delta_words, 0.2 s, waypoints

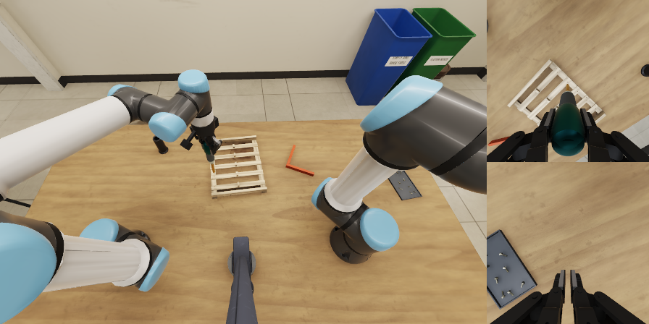R 580 765 470, -9 98 -18, -93 -2 37, 7. L -130 622 459, 0 100 -1, -79 0 62, 37. Camera 850, 0 85 53, 100 0 0

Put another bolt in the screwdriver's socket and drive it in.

R right 51 near 9 tipaway 7 ccw 3 tipright 3 open 1 L up 1 tipaway 0 close 10
